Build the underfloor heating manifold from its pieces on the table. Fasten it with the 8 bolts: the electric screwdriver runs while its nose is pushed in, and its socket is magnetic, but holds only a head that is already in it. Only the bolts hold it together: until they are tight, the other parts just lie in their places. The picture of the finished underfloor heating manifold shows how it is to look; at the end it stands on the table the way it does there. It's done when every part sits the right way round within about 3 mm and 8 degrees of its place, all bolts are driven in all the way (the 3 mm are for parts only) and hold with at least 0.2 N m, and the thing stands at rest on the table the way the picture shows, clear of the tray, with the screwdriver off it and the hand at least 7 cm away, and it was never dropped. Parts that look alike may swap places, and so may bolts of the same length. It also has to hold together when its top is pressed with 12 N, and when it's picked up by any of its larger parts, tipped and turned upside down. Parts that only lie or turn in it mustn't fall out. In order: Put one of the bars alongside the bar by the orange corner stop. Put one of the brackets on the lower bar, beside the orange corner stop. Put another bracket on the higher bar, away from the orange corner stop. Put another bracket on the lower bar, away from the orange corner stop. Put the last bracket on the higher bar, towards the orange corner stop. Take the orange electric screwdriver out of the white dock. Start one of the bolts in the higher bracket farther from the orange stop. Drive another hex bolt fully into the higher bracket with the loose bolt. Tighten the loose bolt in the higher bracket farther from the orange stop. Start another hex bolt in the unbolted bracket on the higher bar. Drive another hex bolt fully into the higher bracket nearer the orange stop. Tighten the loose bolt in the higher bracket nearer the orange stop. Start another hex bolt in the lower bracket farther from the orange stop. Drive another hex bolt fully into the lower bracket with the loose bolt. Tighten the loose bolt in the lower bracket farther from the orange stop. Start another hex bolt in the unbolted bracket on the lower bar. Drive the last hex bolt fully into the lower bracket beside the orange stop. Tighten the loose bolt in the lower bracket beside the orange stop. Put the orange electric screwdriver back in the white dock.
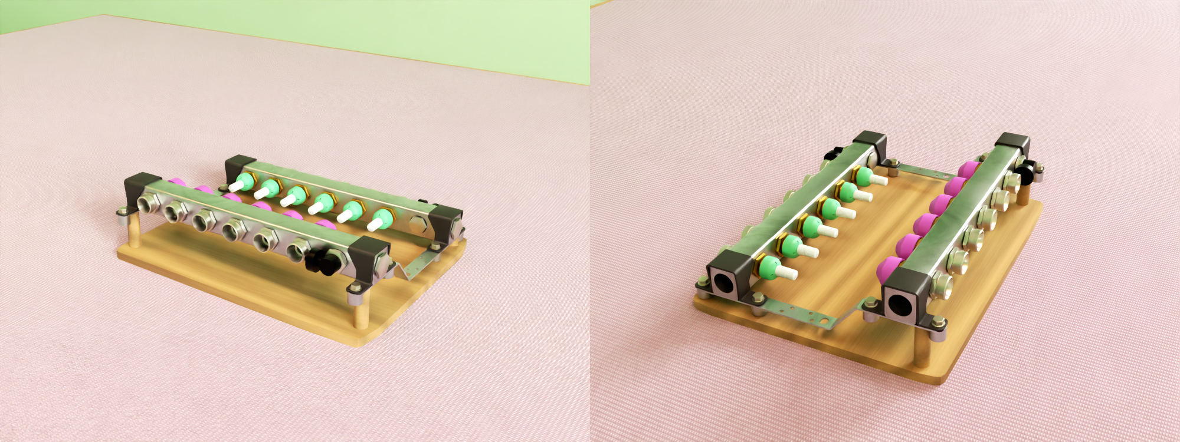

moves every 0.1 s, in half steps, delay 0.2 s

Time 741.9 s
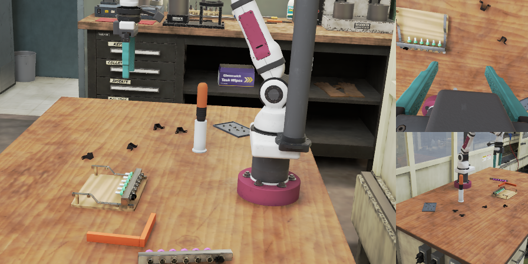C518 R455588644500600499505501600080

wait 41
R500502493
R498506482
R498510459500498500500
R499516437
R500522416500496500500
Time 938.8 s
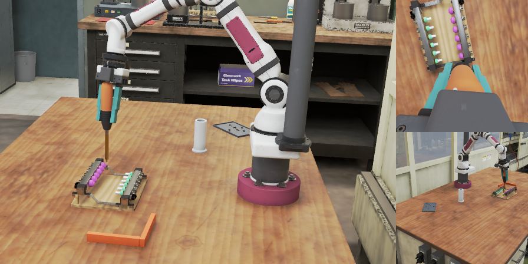C518 R442617626490596475408501539032

hold
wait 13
R498500501
R498504501
R498506501
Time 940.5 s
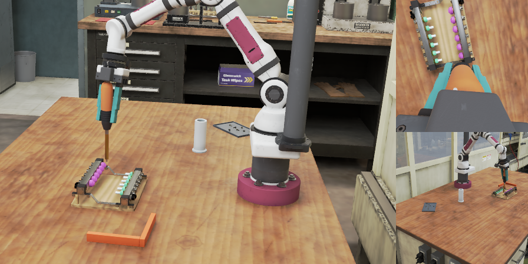C518 R442617626490596475408501539032

R500510500
R500510500
R500508500
R498506501
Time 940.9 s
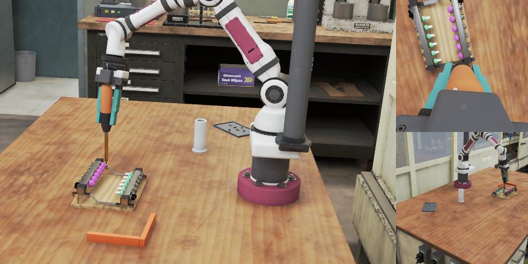C518 R442619626490596475408501539032

R500504500
hold
hold
hold
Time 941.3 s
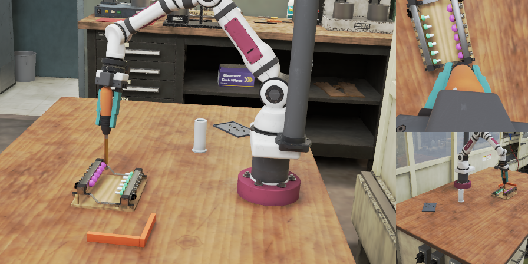C518 R442620626490596475408501539032

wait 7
R500500500
hold
R500502500
hold
hold
hold
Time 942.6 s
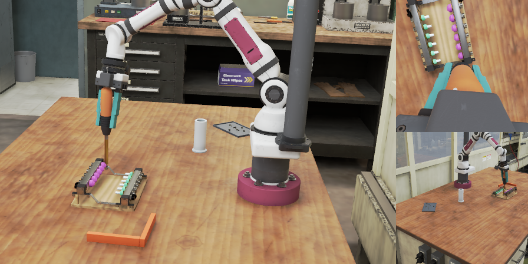C518 R441621626490596475408501539032

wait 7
R500500500
hold
R500502500
hold
hold
hold
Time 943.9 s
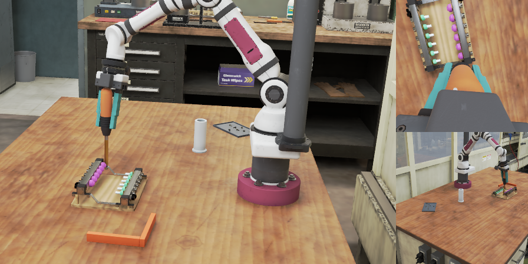C518 R441621626490596475408501539032

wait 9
R500500500
hold
R499502498
hold
hold
hold
hold
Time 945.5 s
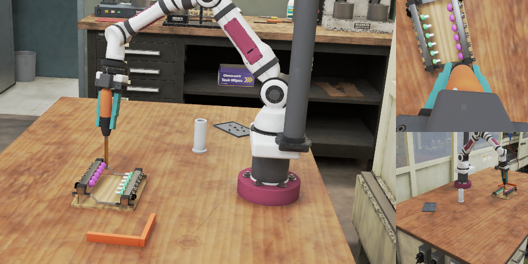C518 R441621626490596475408501539032

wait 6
R498500501
R498498501
R499498498
hold
R500498500
R501498502
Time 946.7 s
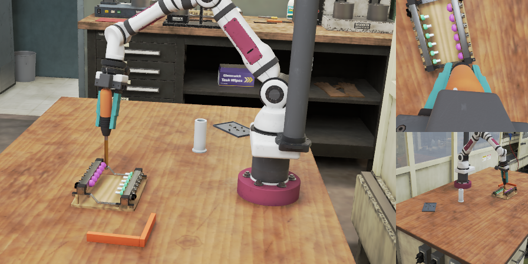C518 R441621626491596475408501539032

R498498501
R499498498
R502498499
R504498500
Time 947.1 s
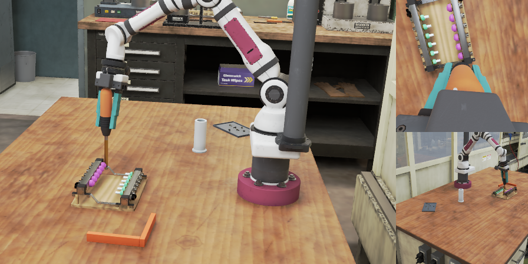C518 R441621626491596475408501539032

R498498501
hold
R499500498
R503500498
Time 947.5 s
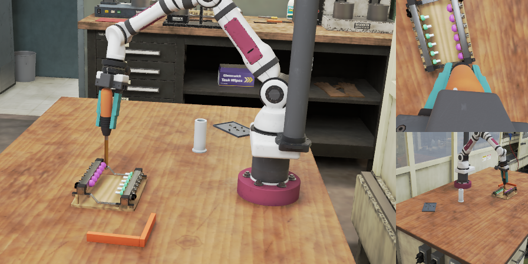C518 R441621626490596475408501539032

R501500502
R499500506
R498500501
R500500496
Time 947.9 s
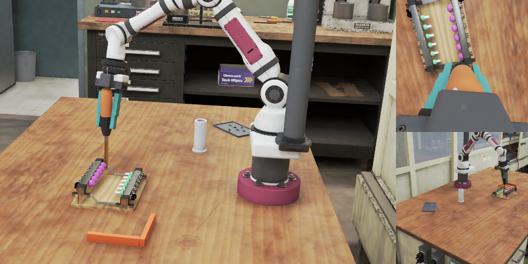C518 R441621626490596474408501539032

R502500499
R502500503
R498500501
R496500498
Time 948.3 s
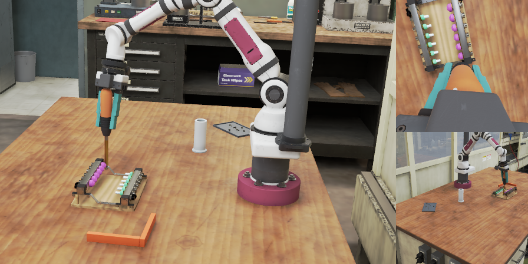C518 R442621626490596474408501539032

R501500497
R504500500
R501502502
R497502502
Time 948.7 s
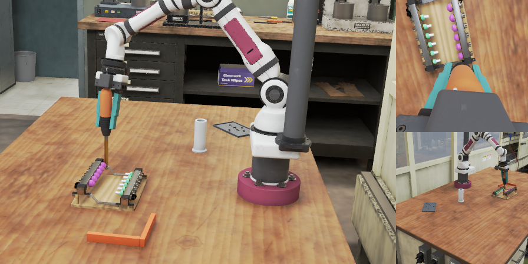C518 R442621626490596475408500539032

R499502498
R504502495
R502502496
R498502501
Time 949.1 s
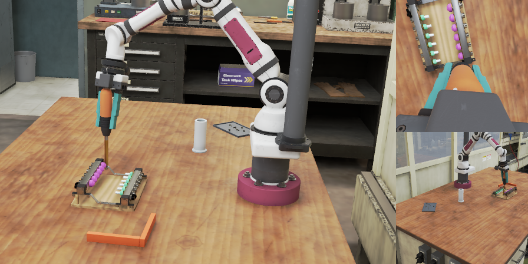C518 R442621626490596475408500539032

hold
hold
hold
hold
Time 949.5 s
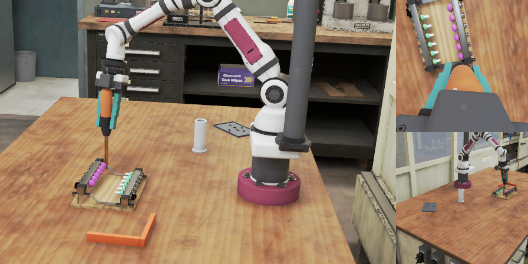C518 R442621626490596475408501539032

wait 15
R500504500
R500506500
R500508500
hold
R500506500
R500506500
hold
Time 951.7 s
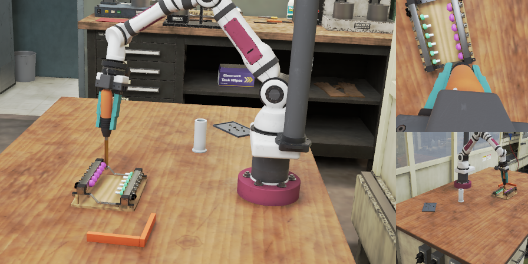C518 R442622626490596475408501539032

R500506500
hold
hold
hold
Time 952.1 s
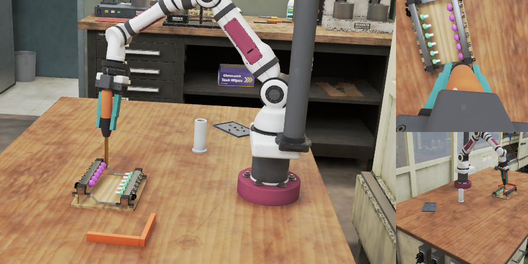C518 R442622626490596475408501539032

R500504500
hold
hold
hold
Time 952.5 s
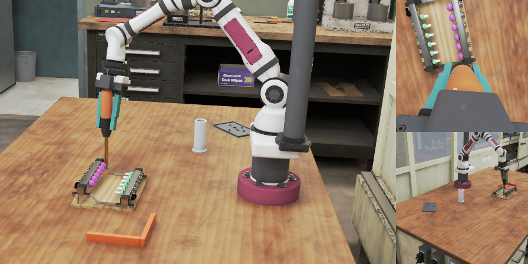C518 R442622626490596475408501539032

hold
R500500500
hold
R500500500
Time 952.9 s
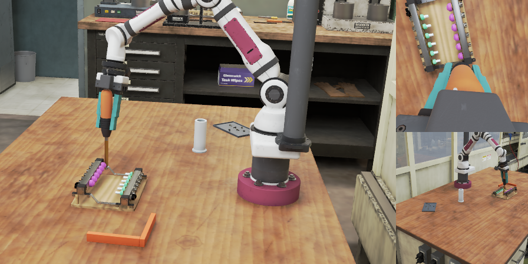C518 R442622626490596475408501539032

R500500500
hold
hold
hold
hold
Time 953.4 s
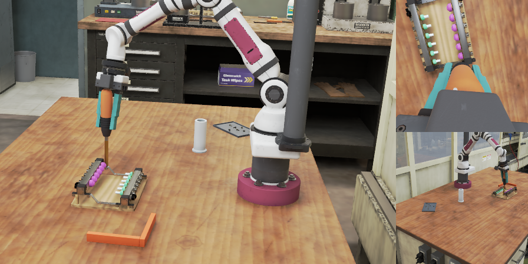C518 R442622626490596475408501539032

hold
hold
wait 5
R500498500500496500500
R500496500500492500500
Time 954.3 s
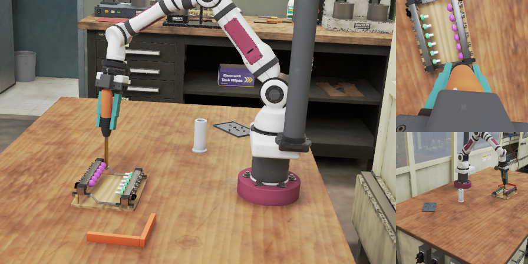C518 R442622626490596475408501539032

R500496500500492500500
R500494500500494500500
R500492500500500500500
R500492500
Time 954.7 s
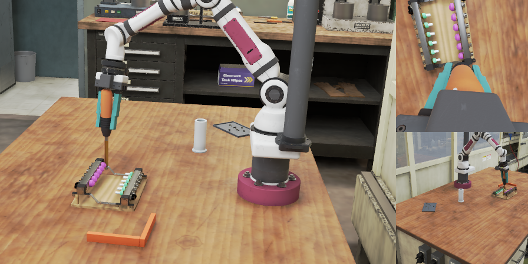C518 R442622626491596474406501534032

R500492500500504500500
hold
hold
hold
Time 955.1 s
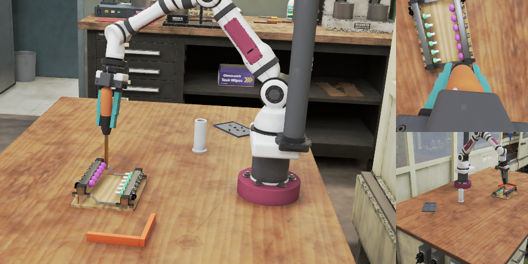C518 R442620626491596474407501536032

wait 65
R501496502
R500492500
R500484500500502500500
R500474504500504500500
R503466512500508500500
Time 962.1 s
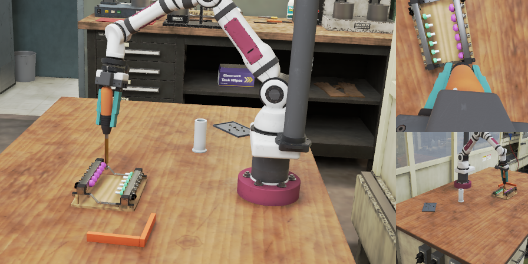C518 R442620626491596474407501536032

R506464529500520500500
R513468548500532500500
R518478571500546500500
R523486587500558500500
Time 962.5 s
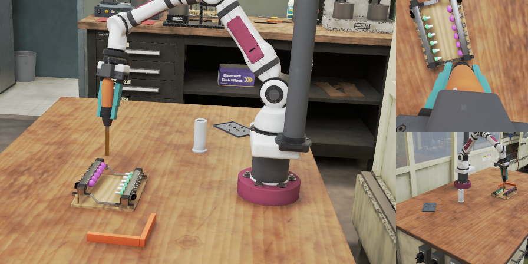C518 R442613630488596475411501545032

R529492597500564500500
R534496601500564500500
R538498601501566497500
R543498600501566497500
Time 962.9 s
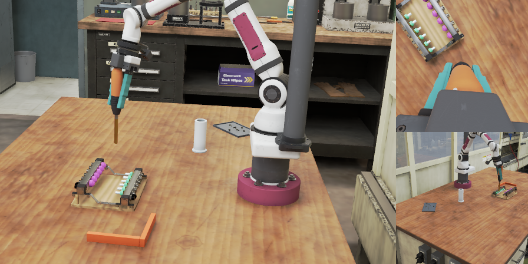C518 R447611648479596481436501577032

R544500599502566499500
R546504601502566499500
R548506602502566499500
R554506603502566499500
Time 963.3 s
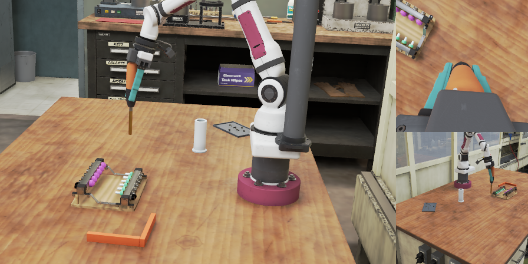C518 R456611668473596492478501597032

R560506602502566499500
R564506601502566499500
R565508599502566499500
R567508595502566499500
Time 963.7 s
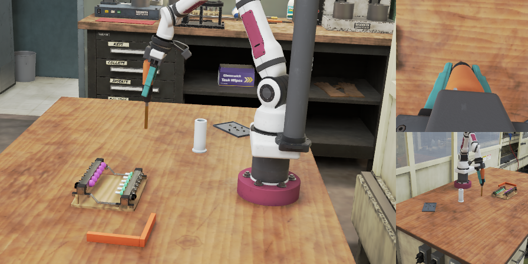C518 R467612689472596505524502597032

R571506590501564497500
R574506586501564497500
R577510584502564499500
R579510583503564498500
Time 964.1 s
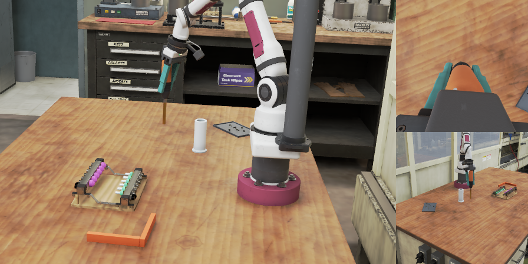C518 R481614708478596516565502576032

R582512581503564498500
R583512578502564499500
R584514575502564499500
R584516573502564499500
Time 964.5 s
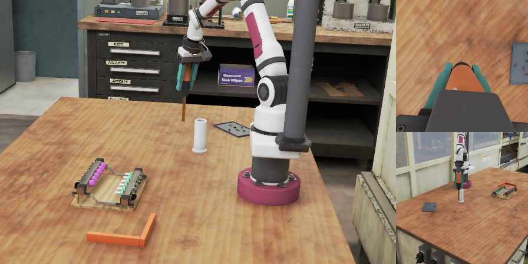C518 R497617725488596524592501540032

R587516569502562499500
R588518568502562499500
R591520564501562497500
R591522561501560497500
